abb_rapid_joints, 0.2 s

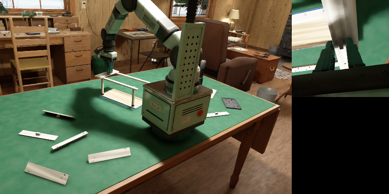R joints -20 50 -16 89 18 44 67, 539 57 917, 0 0 -100, 94 33 0, 27. Camera -661 738 1392, 69 -58 -42, -61 -79 8
MoveAbsJ [-19.9,49.8,-16.3,88.7,18.2,44.0,66.7], vmax, fine, tool0;
g_MoveTo 27.0;

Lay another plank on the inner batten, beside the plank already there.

MoveAbsJ [-22.0,47.0,-16.5,89.6,17.0,45.8,66.8], vmax, fine, tool0;
g_MoveTo 41.8;
